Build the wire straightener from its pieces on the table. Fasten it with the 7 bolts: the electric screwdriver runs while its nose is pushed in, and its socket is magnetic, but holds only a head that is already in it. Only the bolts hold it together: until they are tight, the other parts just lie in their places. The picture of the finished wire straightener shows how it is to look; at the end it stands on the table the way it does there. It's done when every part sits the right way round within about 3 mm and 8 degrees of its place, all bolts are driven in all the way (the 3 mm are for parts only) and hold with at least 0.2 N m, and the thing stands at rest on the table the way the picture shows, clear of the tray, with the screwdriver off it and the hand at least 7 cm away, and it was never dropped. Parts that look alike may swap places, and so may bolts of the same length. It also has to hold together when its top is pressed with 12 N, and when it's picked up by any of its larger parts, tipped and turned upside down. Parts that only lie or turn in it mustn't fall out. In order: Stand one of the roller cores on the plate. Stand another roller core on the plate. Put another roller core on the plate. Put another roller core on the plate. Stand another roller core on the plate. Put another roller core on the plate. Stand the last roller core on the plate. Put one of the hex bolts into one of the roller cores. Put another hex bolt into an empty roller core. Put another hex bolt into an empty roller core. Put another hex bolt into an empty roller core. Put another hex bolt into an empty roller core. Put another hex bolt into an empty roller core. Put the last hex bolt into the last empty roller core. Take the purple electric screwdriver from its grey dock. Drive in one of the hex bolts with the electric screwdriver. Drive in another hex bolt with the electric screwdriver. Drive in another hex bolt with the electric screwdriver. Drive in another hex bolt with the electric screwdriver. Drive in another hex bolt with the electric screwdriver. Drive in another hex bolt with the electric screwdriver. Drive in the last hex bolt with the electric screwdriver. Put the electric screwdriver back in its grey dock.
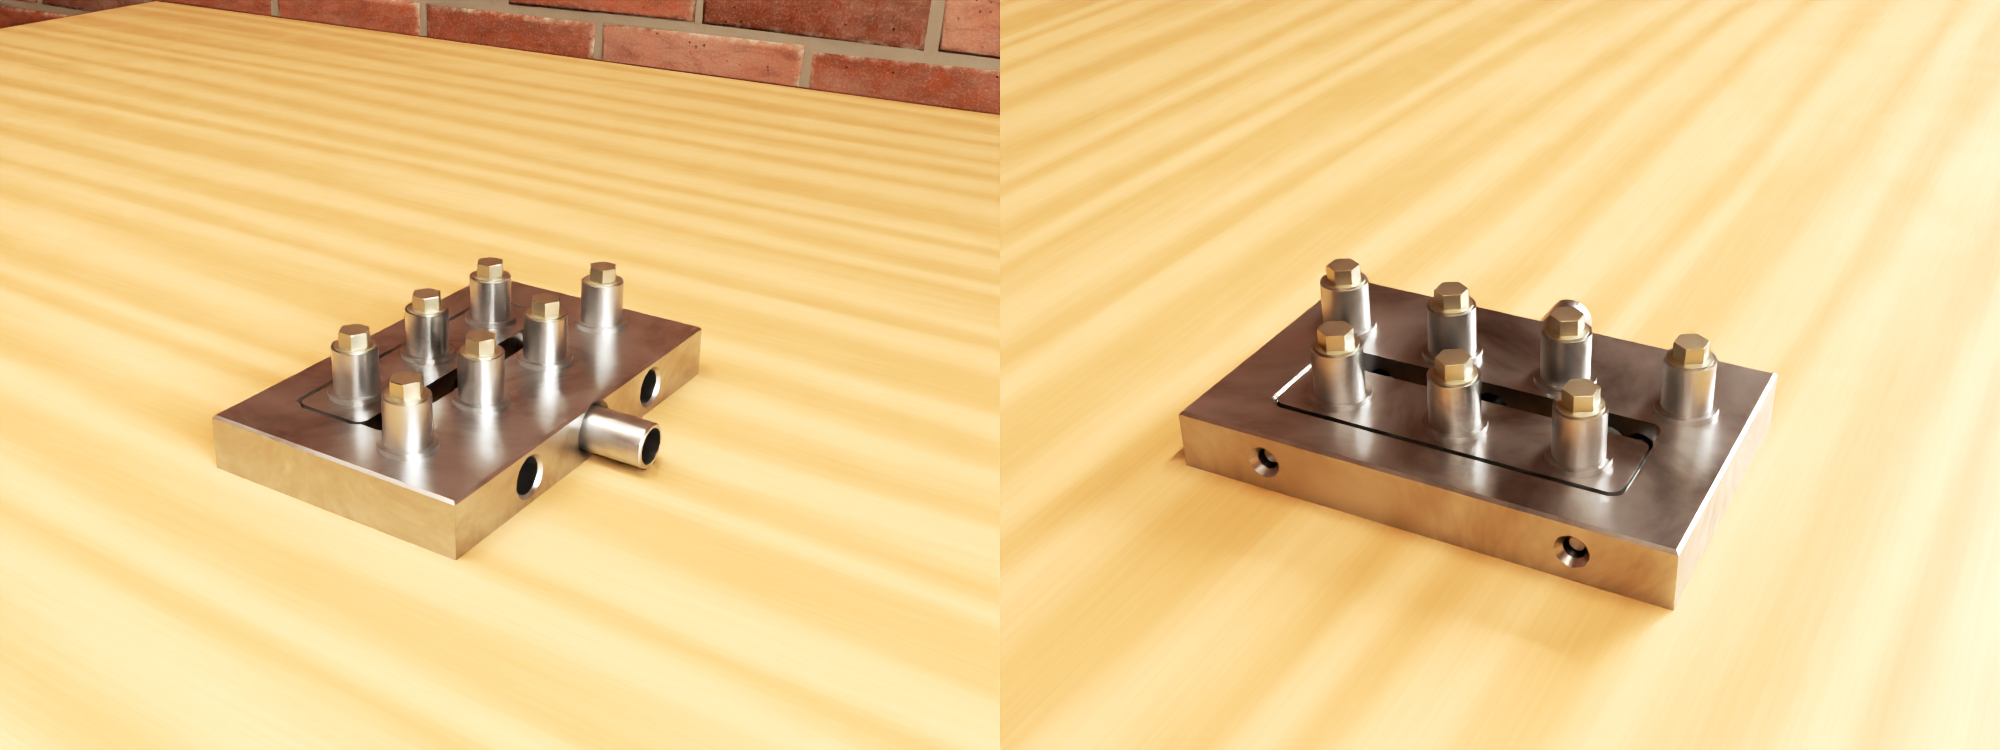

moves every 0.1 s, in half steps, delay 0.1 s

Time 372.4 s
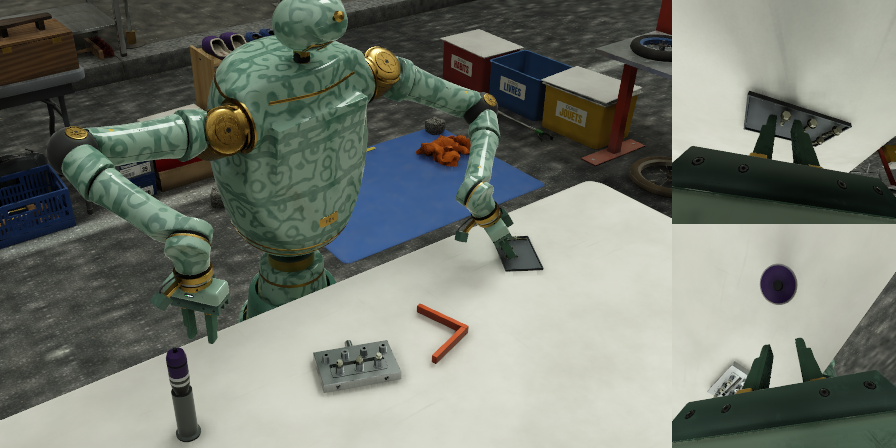C532 R438735527500600498406500535032e381656565 L610778654552585509481501598022e594705715

hold
hold
hold
L499500501500500500479
hold
hold
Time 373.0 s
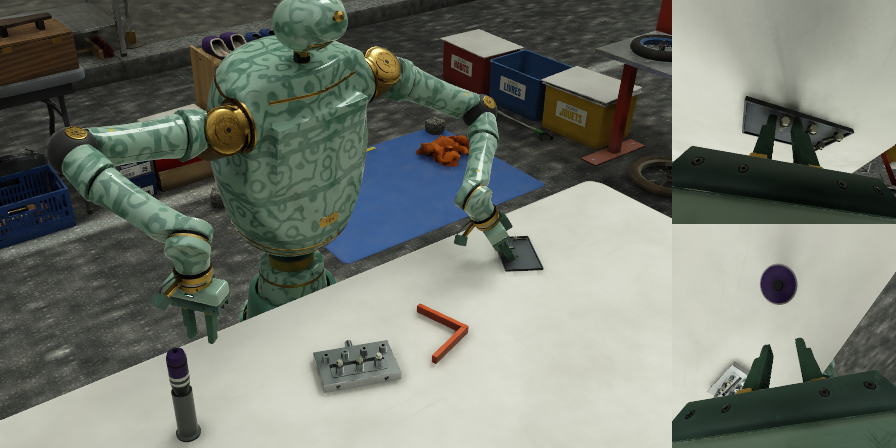C532 R438735527500600498406500535032e381656565 L610778654552585509481501598014e594705715

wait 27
L500496500
L499492499
L499476499
L499452499
L493432493
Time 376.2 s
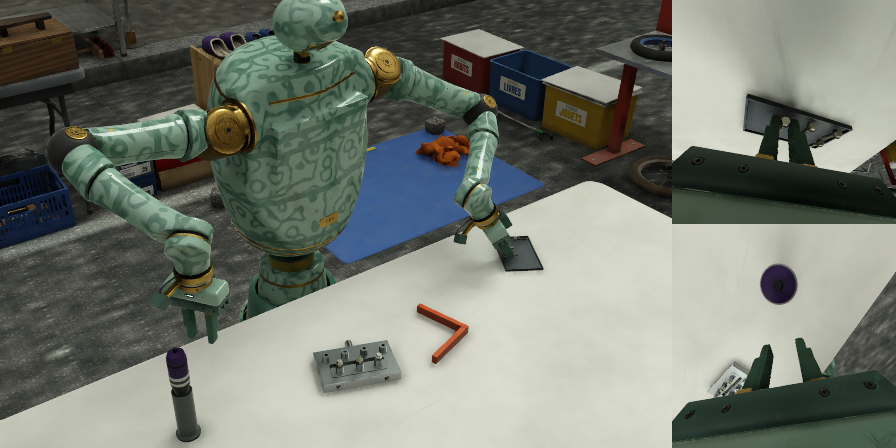C532 R438735527500600498406500535032e381656564 L609774654552585509481502598014e595703716

L483418483
L470420468504508501500
L454434453509522505500e515484453
L445452445514538508500
L439466445519552510500
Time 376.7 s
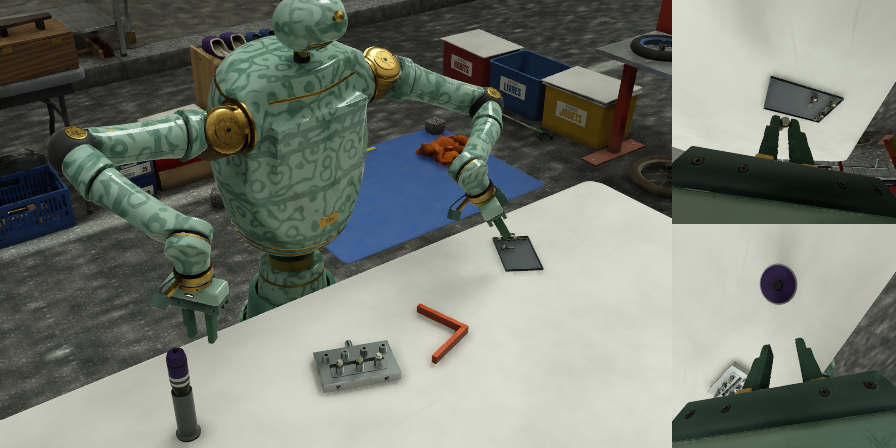C532 R438735527500600498406500535032e381656564 L601755645550586506493497600014e598698708

L438478446519560510500
L438486449519566510500
L441488449519570510500
L441490449517572508500
L444492452516572504500
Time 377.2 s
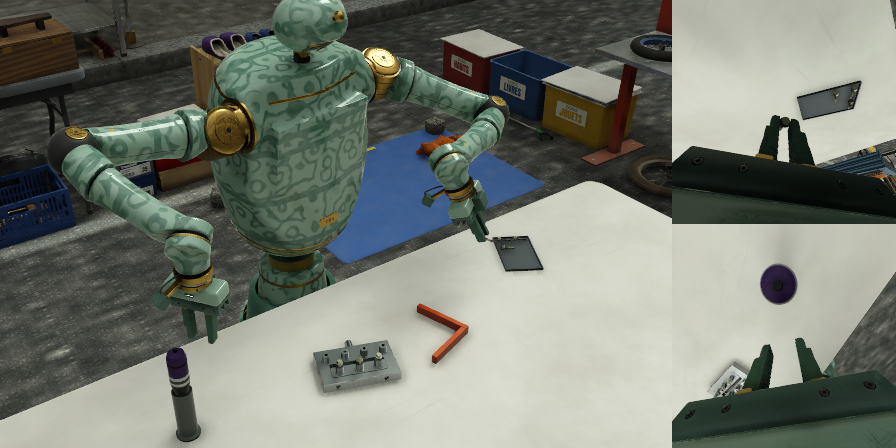C532 R438735527500600498406500535032e381656565 L583749630541591492558481579014e598700695

L447496454514572503500
L450496454513574501500
L450496454513576498500
L451498456510576496500
L452500457508576494500e484524476
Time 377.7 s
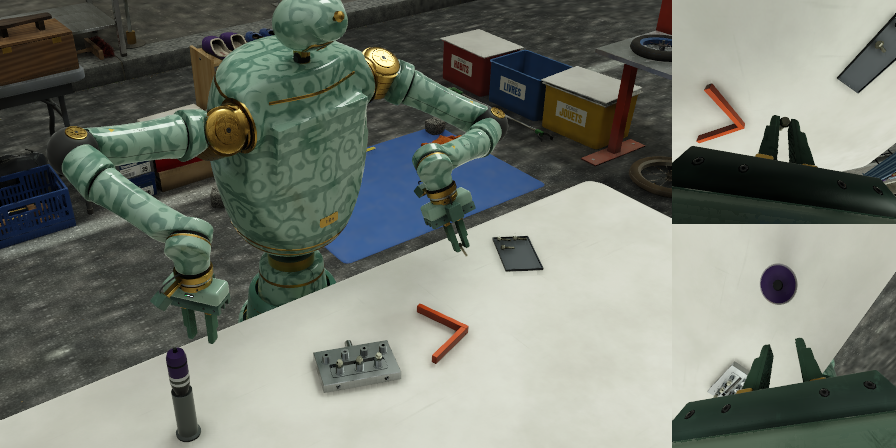C532 R438735527500600498406500535032e381656565 L570748618532592479593474525014e595704685

L454498458508576491500
L455498460505576489500
L457498461504576487500
L457498461503576486500
L458498463500574483500
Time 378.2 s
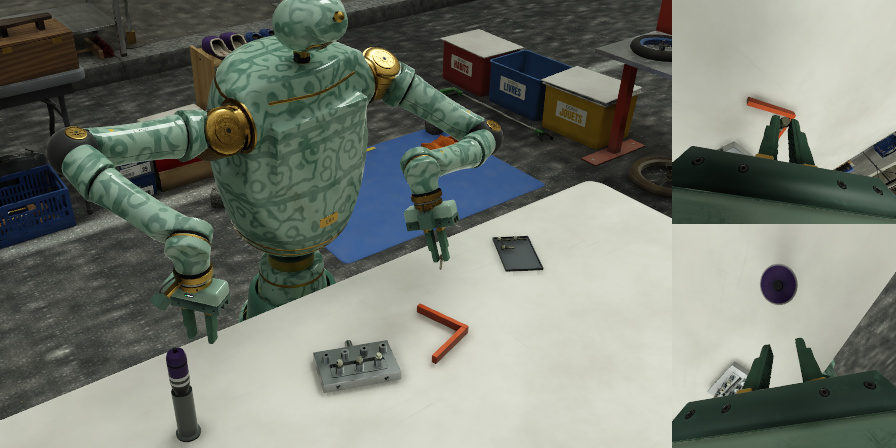C532 R438735527500600498406500535032e381656565 L557748605520592465578464449014e591708679

L457500464498574482500
L455502463498576479500
L458502460497574477500
L460500458494574475500
L455500460492574473500
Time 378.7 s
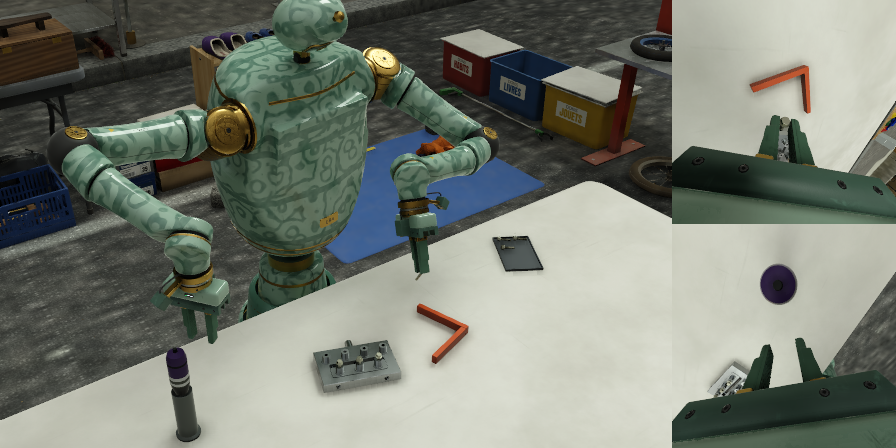C532 R438735527500600498406500535032e381656565 L546748593509588453517452414014e588709673

L454502461491572472500
L454502461490570471500
L453502460485568469500
L454504458484568468500
L455504460484568465500
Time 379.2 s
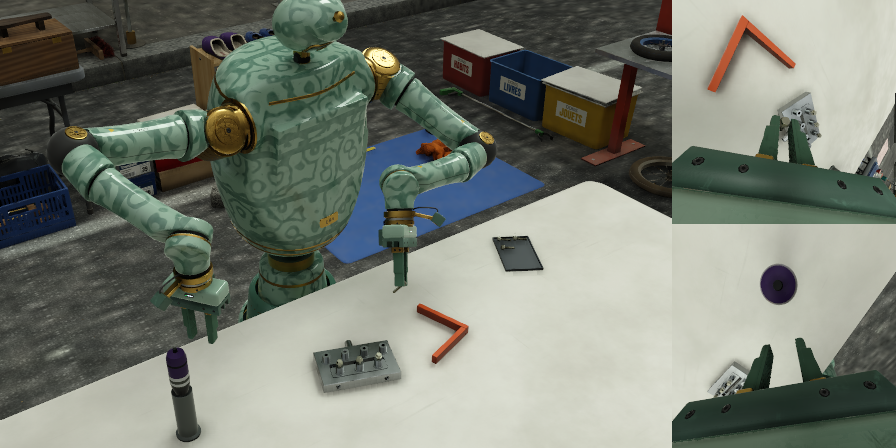C532 R438735527500600498406500535032e381656565 L532749581498581441447449432014e585708665

L455504460482566464500
L455504460481564462500
L454506458479562461500
L450506454477560461500
L448508450477558461500
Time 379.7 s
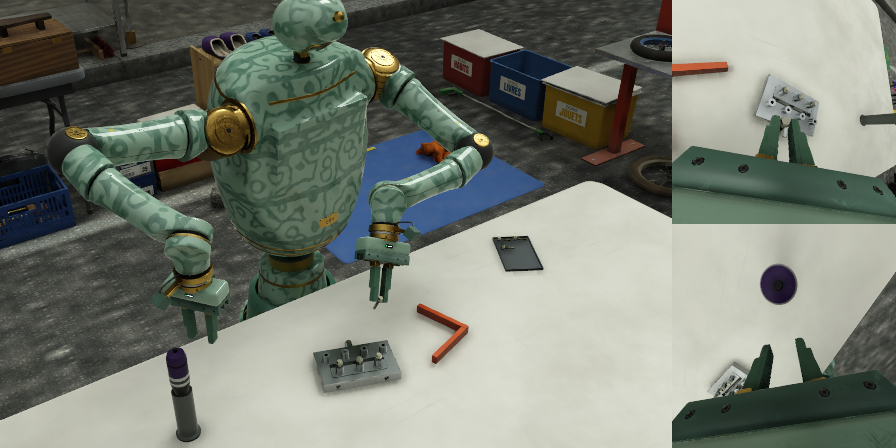C532 R438735527500600498406500535032e381656565 L518751569487572432405471487014e580704654

L448514447477554461500
L445522447477548464500
L452532457481534474500
L470540474491516486500
L484538488497506494500
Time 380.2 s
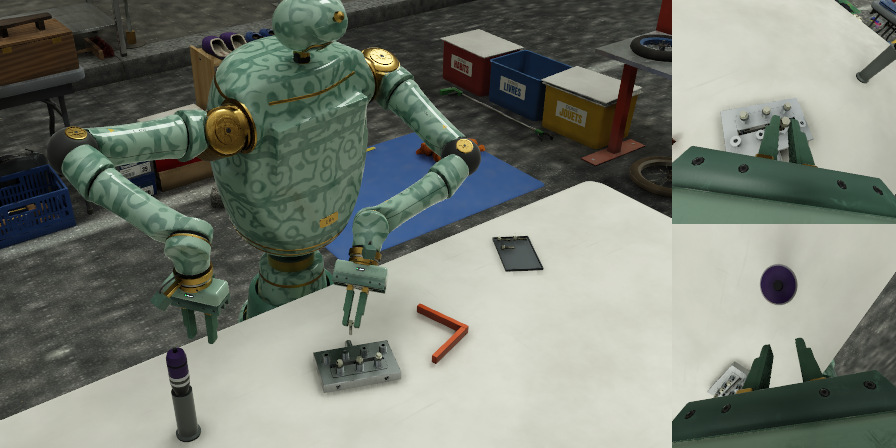C532 R438735526500600498406500535032e381656565 L505758557480564426403500526014e569704643

L496526496
L500512500
L501504501
hold
hold
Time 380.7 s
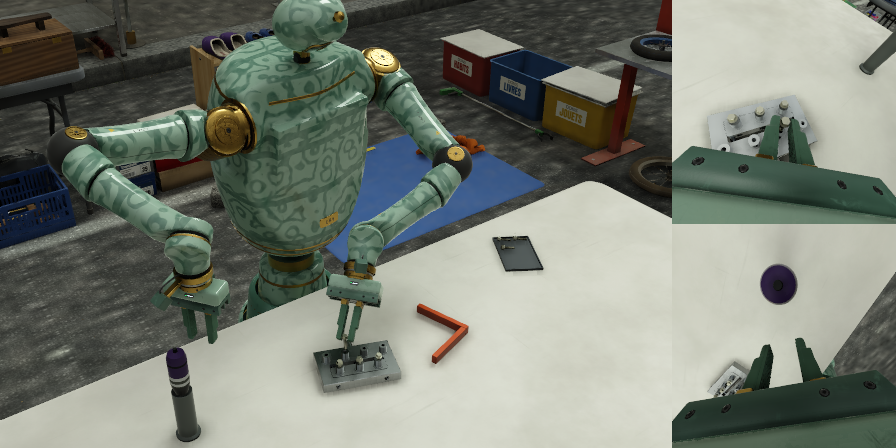C532 R438735527500600498406500535032e381656565 L504762556480564426404501527014e568706643

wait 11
L499502501
L497504503
L499504501
L499504501
hold
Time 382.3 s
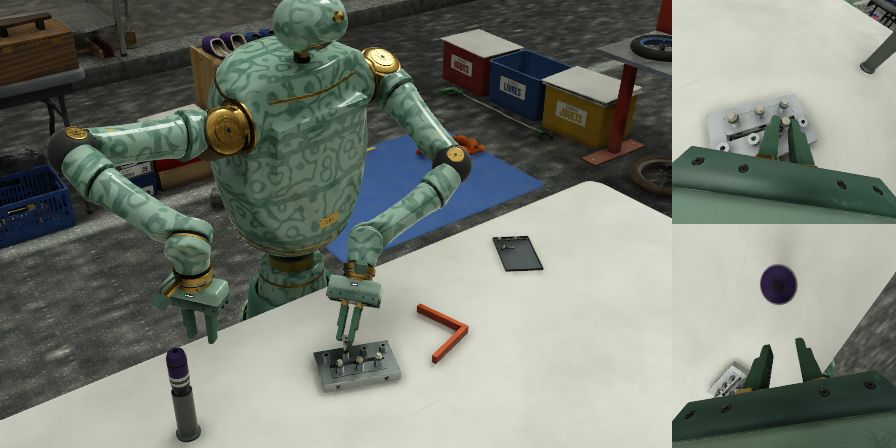C532 R438735527500600498406500535032e381656565 L504763556480564426404501527014e567707644

L500502500
hold
L500502500
L500502500
L500502500
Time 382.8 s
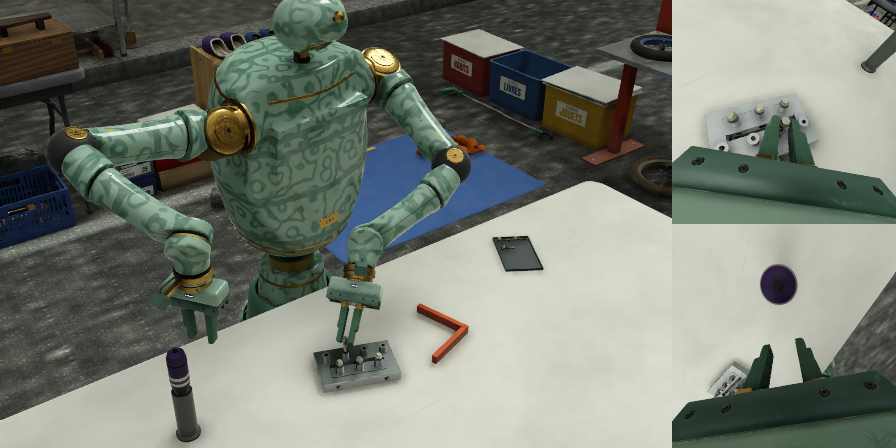C532 R438735527500600498406500535032e381656565 L504764556480564426404500527014e567707644

L500502500
hold
L500502500
L500504500
L499506501
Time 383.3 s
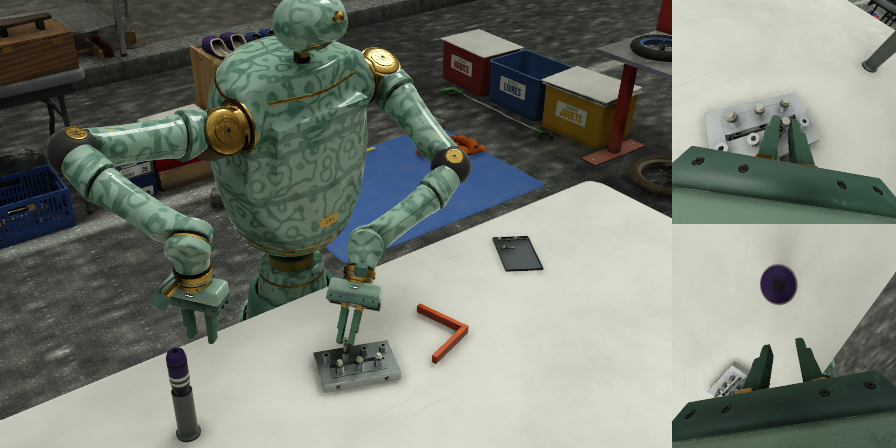C532 R438735527500600498406500535032e381656565 L504765556480564426404500527014e567707644

L499510501
L499510501
L499510501
L500510503
L500508503
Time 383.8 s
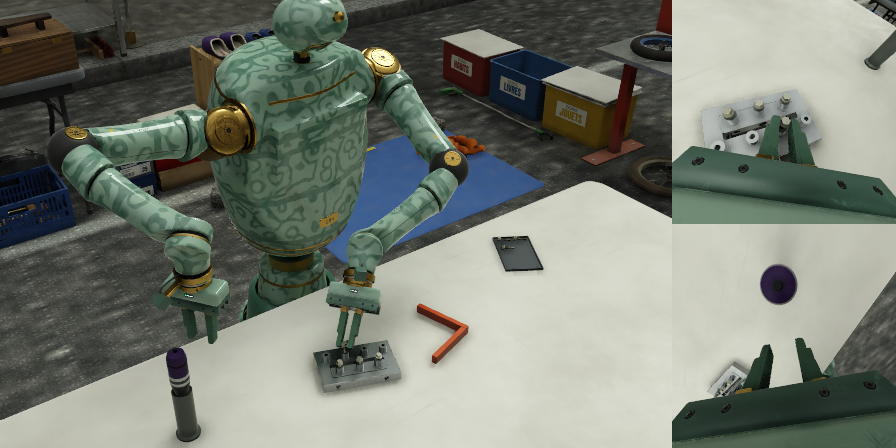C532 R438735527500600498406500535032e381656565 L504768556480564426404500527014e566709644

L500508503
L500512503
hold
L500500500500500500500
hold
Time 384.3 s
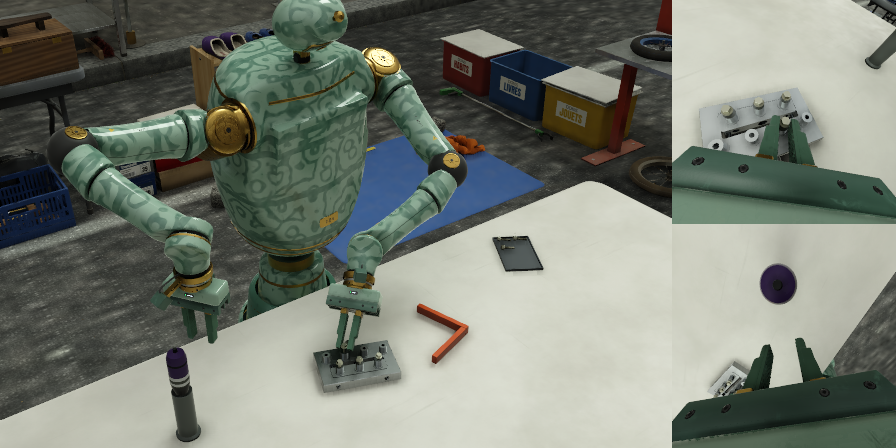C532 R438735527500600498406500535032e381656565 L504768556480563425404501527014e565710645

L500498500503500500500
hold
L499500501500500500500
hold
hold
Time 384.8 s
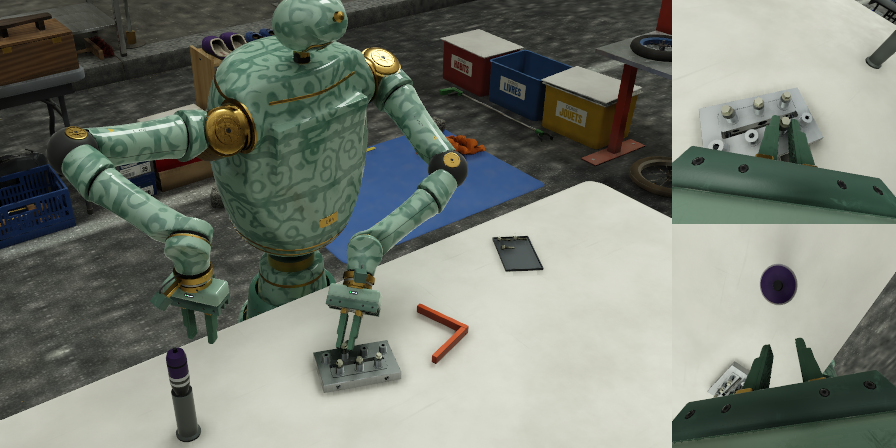C532 R438735527500600498406500535032e381656565 L504768556480564426404500527014e565710644

hold
hold
hold
hold
hold
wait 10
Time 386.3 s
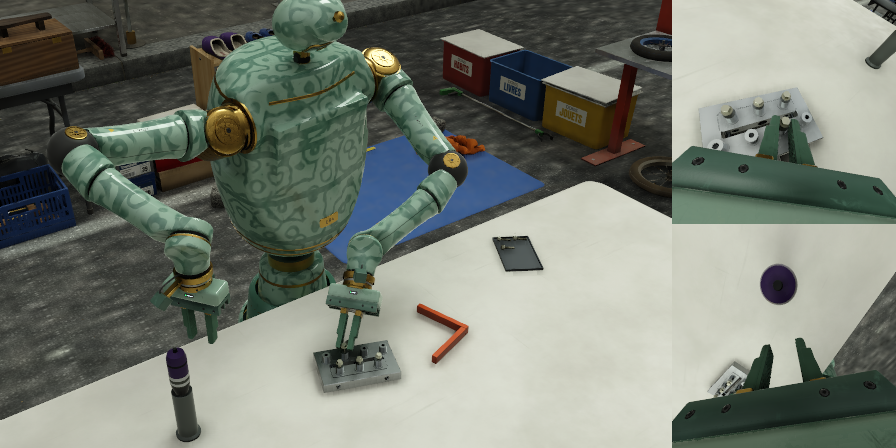C532 R438735527500600498406500535032e381656565 L504768556480564426404501527014e565710644

hold
hold
hold
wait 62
L500500500500500500514
L500500500501500501508
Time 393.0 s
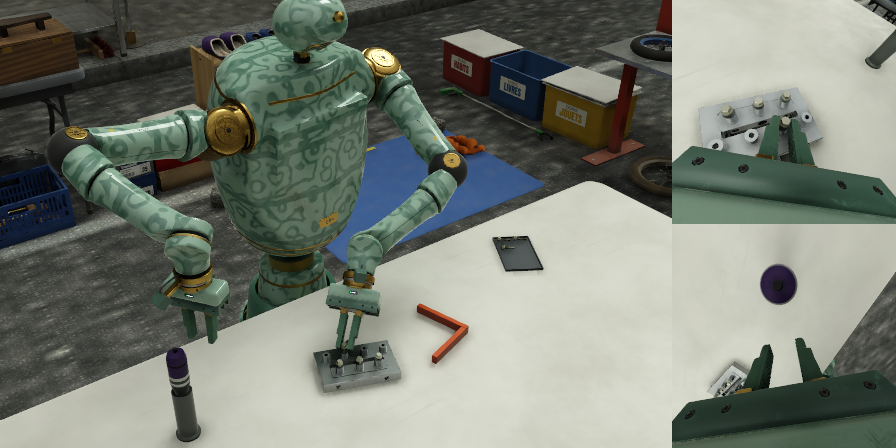C532 R438735527500600498406500535032e381656565 L504768556480564426404500527027e565710644

hold
hold
hold
L500494503
L500490503
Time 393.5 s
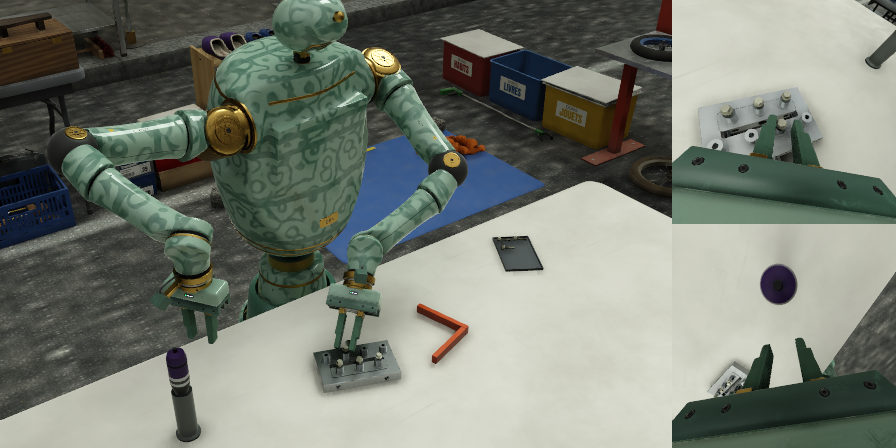C532 R438735527500600498406500535032e381656565 L504768556479564426404500527022e566709644

L501482501
L503472500
L506452497
L511430494
L517414494
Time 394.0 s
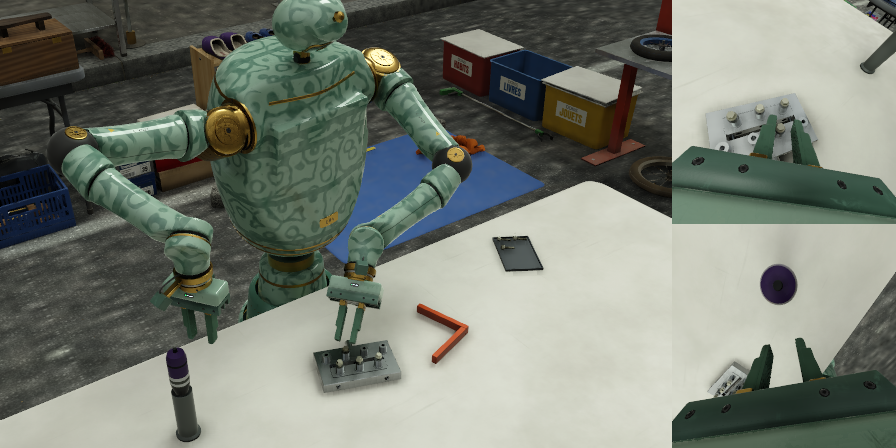C532 R438735527500600498406500535032e381656565 L505757556479564426404500527022e570702643

L525408497
L538410506503496503500
L554416516506490508500
L567430526509480517500
L573448537515470525500
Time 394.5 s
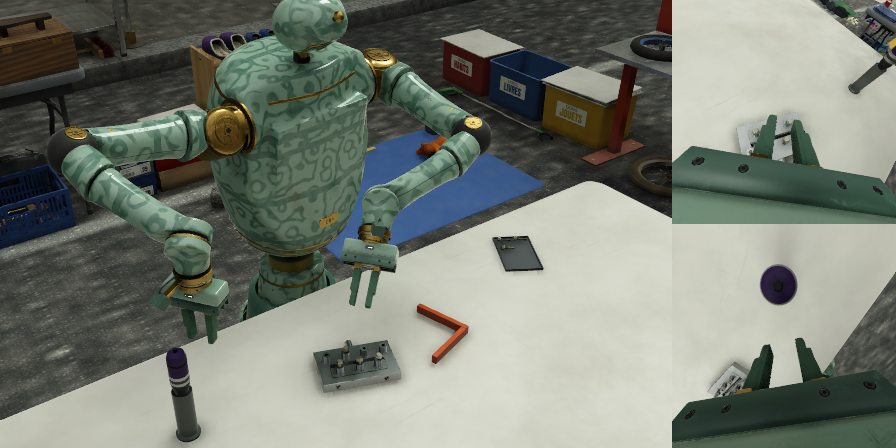C532 R438735526500600499406500535032e381656565 L518734558481566427402492518022e582684647

L576462545519462532500
L577474549522456535500
L575482552522450538500
L569488552522444541500
L565492554522442541500
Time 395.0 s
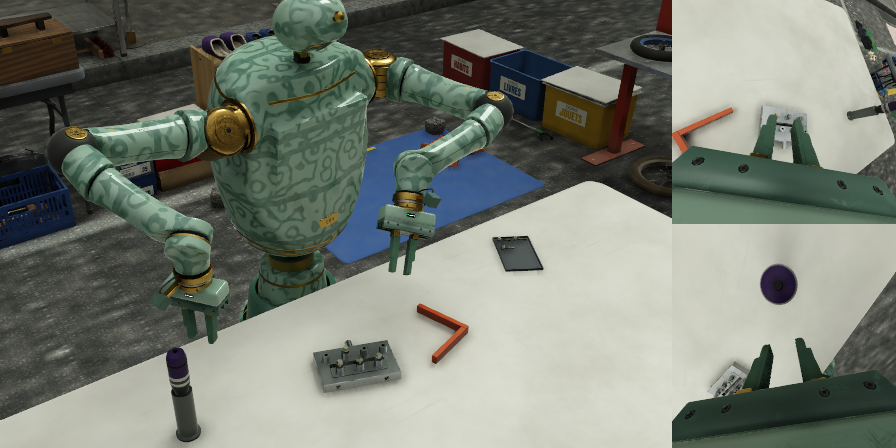C532 R438735527500600499406500535032e381656565 L539726572488574433413460472022e594679663

L562494554522440541500
L560496553521438539500
L559498551521436536500
L556500554519434535500
L555502555516432535500
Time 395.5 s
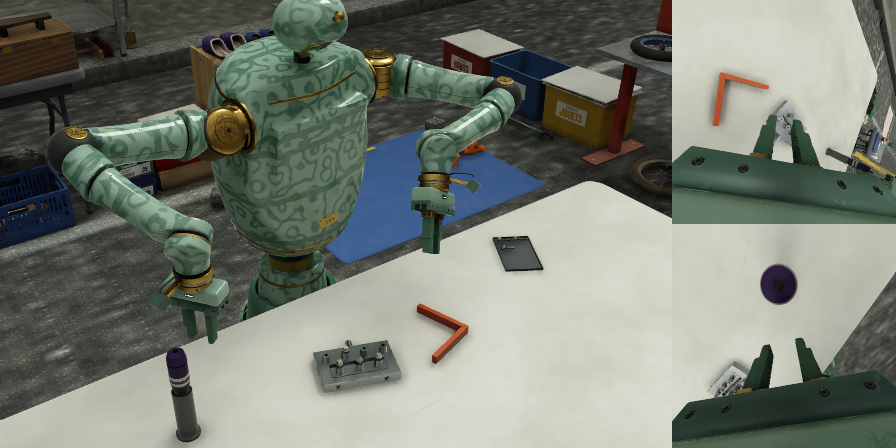C532 R438735527500600498406500535032e381656565 L554725585495581442457446428022e600676677

L555504555515430534500
L553504557513430532500
L552506558512428531500
L552510558510428529500
L549512558510426527500
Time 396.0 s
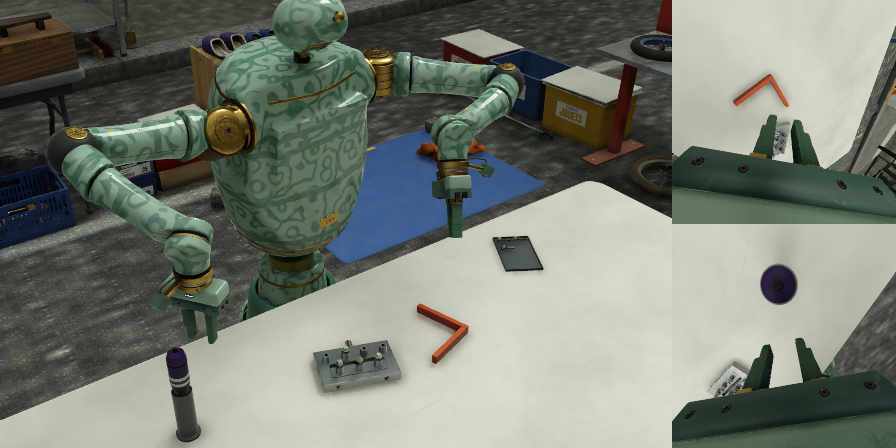C532 R438735527500600499406500535032e381656565 L570727603505588453535454418022e603673691

L545514557509424525500
L544512556508424524500
L544510559506424523500
L542508560503424520500
L541512559500424517500
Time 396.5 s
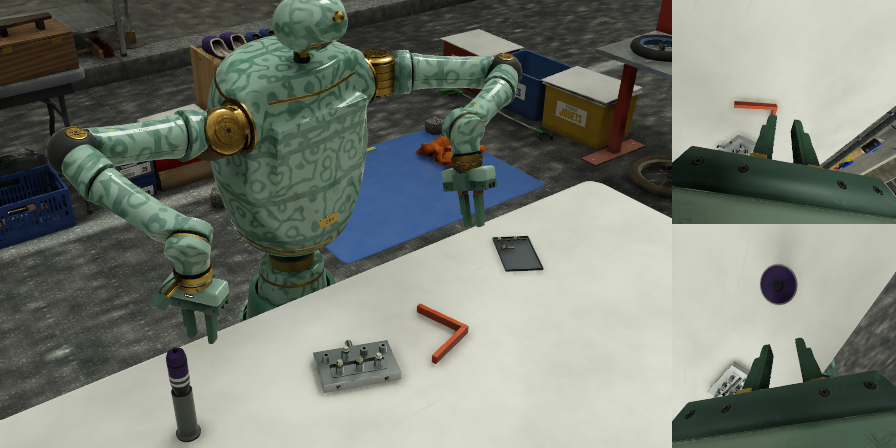C532 R438735527500600499406500535032e381656565 L581730617514592464586470457022e603672703

L541516559500424514500
L542518560500422514500
L541520561499422513500
L537520563496424510500
L534520563494424506500
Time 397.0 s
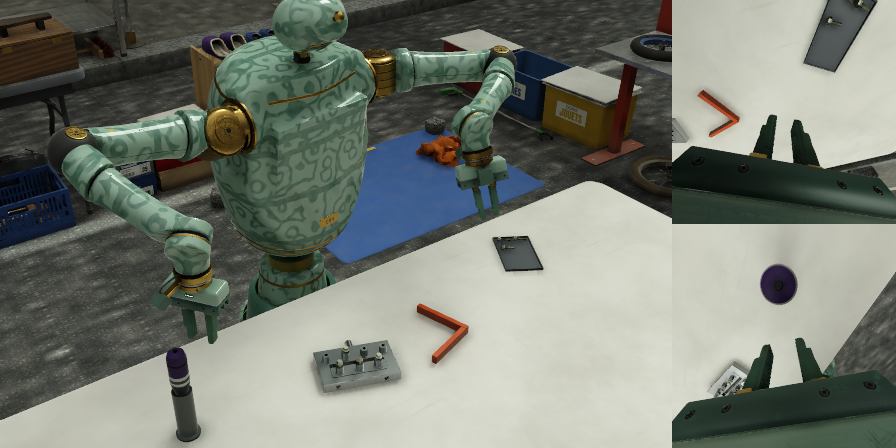C532 R438735527500600498406500535032e381656565 L592734634524594476595484528022e602672715

L534520563493424504500
L537522563492424503500
L538524561490424502500
L535530564490426499500
L533536570489428497500e485504538
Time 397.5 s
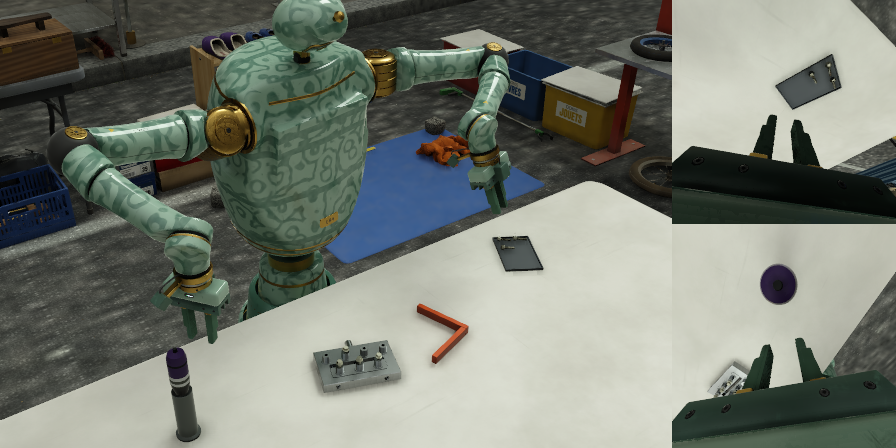C532 R438735527500600498406500535032e381656565 L601741651533594489551492586022e598675726

L528542572489434495500
L527548570489438495500
L520562563490452496500
L512574554494470497500
L506572537497484497500
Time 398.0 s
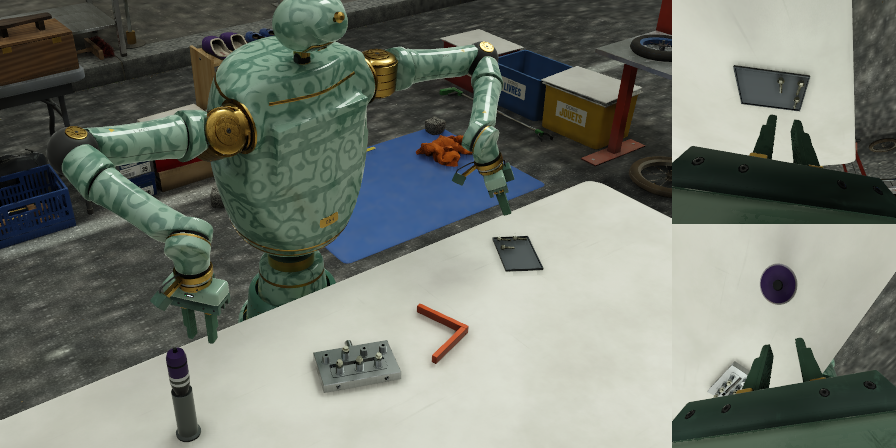C532 R438734527500600498406500535032e381656565 L608756670540592500498501600022e594678735

L499562518
L494546506
L496530501
L499516501
hold
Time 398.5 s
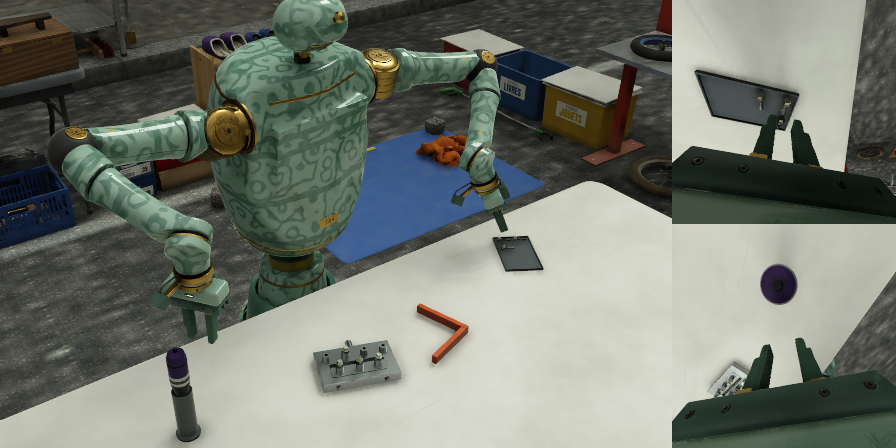C532 R438735527500600498406500535032e381656565 L608770673540591501494501600022e595682733

hold
hold
hold
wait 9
L500500500504502496500
L501502499510506490500
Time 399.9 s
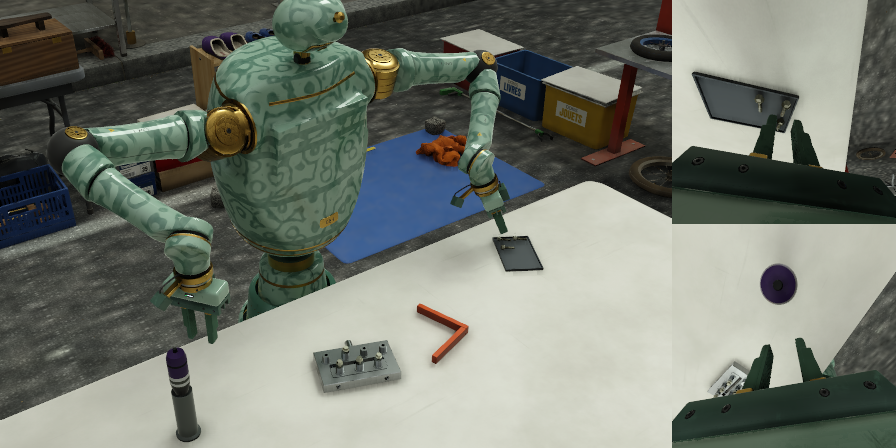C532 R438735527500600498406500535032e381656565 L608770673542591502495500600022e595682733

L503506500511506488500
L501508501508504491500
L501510501506502494500
L500510500504502496500
L500510500504502496500
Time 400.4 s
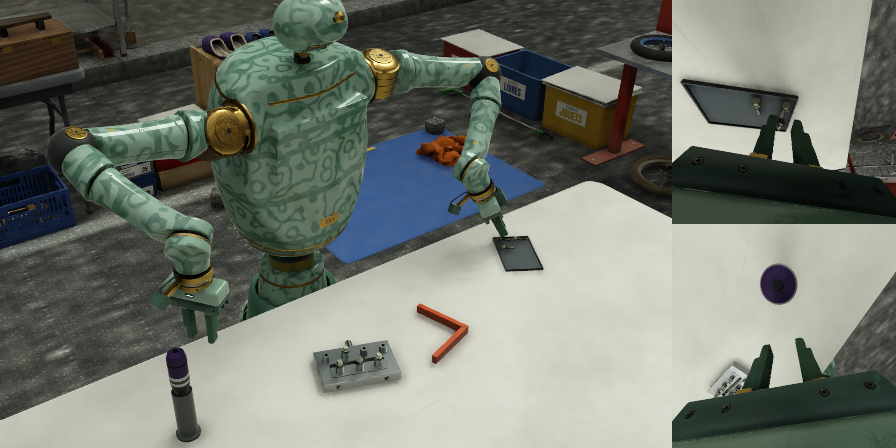C532 R438735527500600498406500535032e381656565 L608772673548587507498493600022e597685728

L501510501504502496500
L501508501504502496500
L500508500504502496500e505502483
L500510500504502496500
L500510500
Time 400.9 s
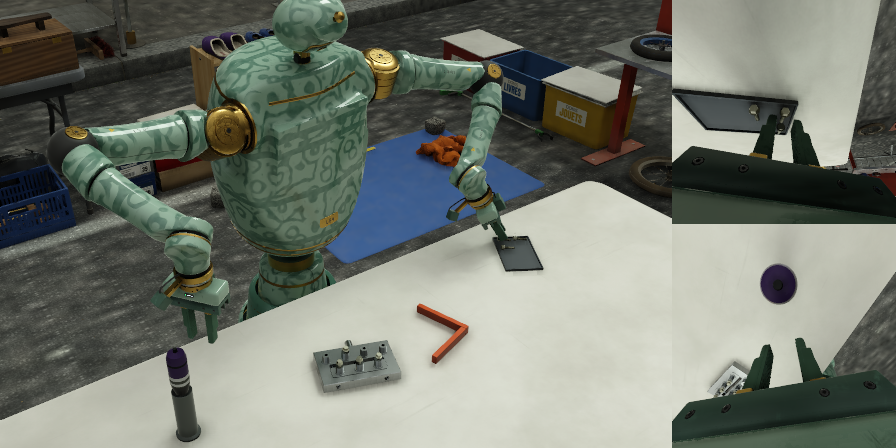C532 R438735527500600498406500535032e381656565 L609775673552585509500489599022e598686724

L499510501
L497510500
L497508500
hold
hold
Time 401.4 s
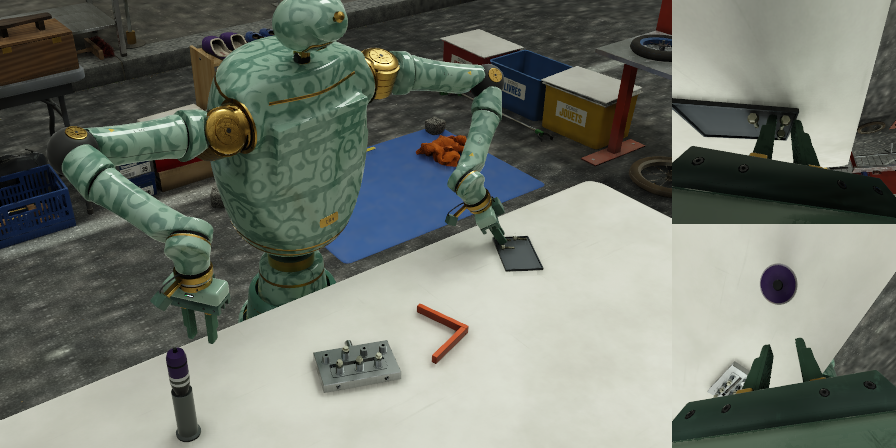C532 R438735527500600498406500535032e381656565 L608778673552585510500489599022e598688723

L500500500500500500479
hold
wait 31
L501496501
L501490501
L503472497
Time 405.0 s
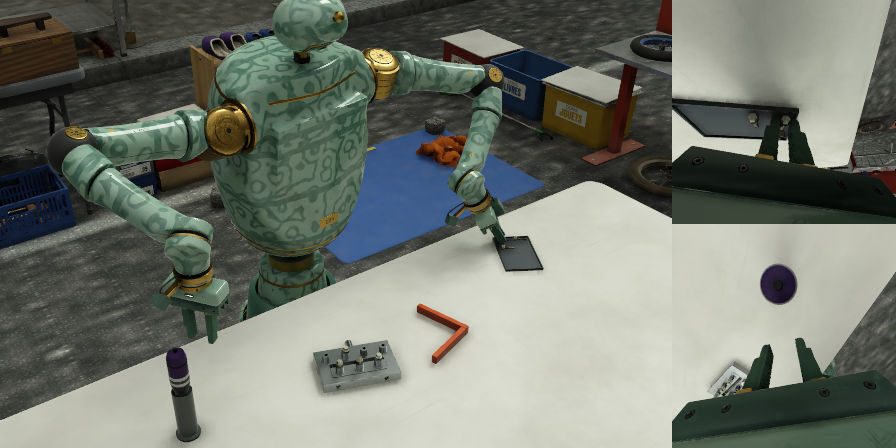C532 R438735527500600498406500535032e381656565 L609777673552585510500489599014e598687723

L503450491
L505430477
L508416460
L502420441499498501500
L489434425496498504500e520474444
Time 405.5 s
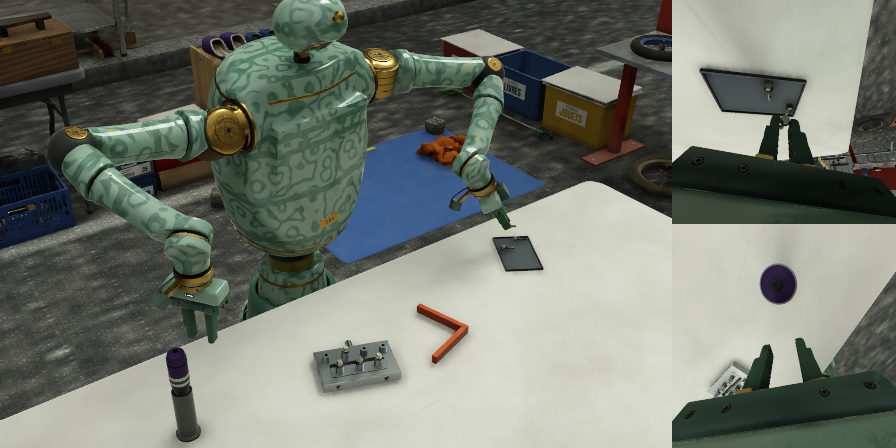C532 R438734527500600498406500535032e381656565 L610758665552585509500490599014e599681723

L478448416495496509500
L471460411490494513500
L463470409486494517500
L457478406483494520500
L453484410482492524500
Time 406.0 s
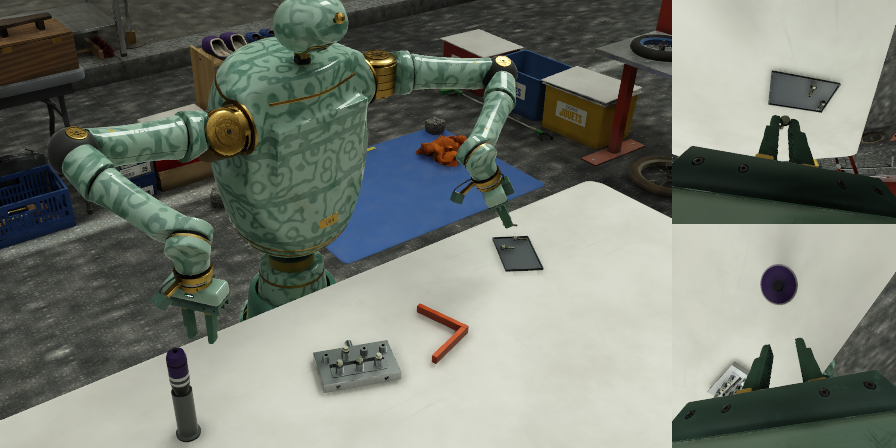C532 R438734527500600498406500535032e381656565 L601747640540592502495499600014e603676703

L450486416481490526500
L446488420482490527500
L440492421482488530500
L436496419481488532500
L435498421481488532500
